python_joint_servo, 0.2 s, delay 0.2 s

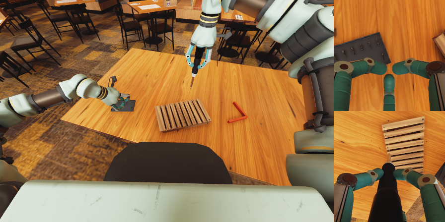R joints 106 22 -89 74 -122 124 35, 574 -126 311, 2 1 -100, -90 44 -1, 22, tips 0 -20 146, 14 8 146, -18 11 146. L joints 68 63 -79 114 -129 65 -41, 521 256 100, 41 -32 -85, 13 -91 40, 12, tips 0 14 132, 12 -7 132, -12 -7 133. Torso joints 332. Base. Camera 100 3 597, 58 1 -81, 2 -100 0
right.servo_j([1.844, 0.390, -1.547, 1.289, -2.127, 2.166, 0.617])
right.gripper.move(0.022)
right.move_thumb(0.000, -0.020, 0.146)
right.move_index(0.014, 0.008, 0.146)
right.move_middle(-0.018, 0.011, 0.146)
left.servo_j([1.184, 1.096, -1.377, 1.997, -2.254, 1.138, -0.716])
left.gripper.move(0.012)
left.move_thumb(0.000, 0.014, 0.132)
left.move_index(0.012, -0.007, 0.132)
left.move_middle(-0.012, -0.007, 0.133)
torso.move(0.332)
base.move(0.000, 0.000, 0.000)

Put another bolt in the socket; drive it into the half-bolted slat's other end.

right.servo_j([1.774, 0.489, -1.585, 1.217, -2.148, 2.078, 0.548])
right.gripper.move(0.008)
right.move_thumb(-0.002, 0.002, 0.134)
right.move_index(-0.005, -0.004, 0.133)
right.move_middle(0.006, -0.007, 0.129)
left.servo_j([1.202, 0.978, -1.368, 1.876, -2.423, 1.488, -0.159])
left.move_middle(-0.011, -0.007, 0.132)
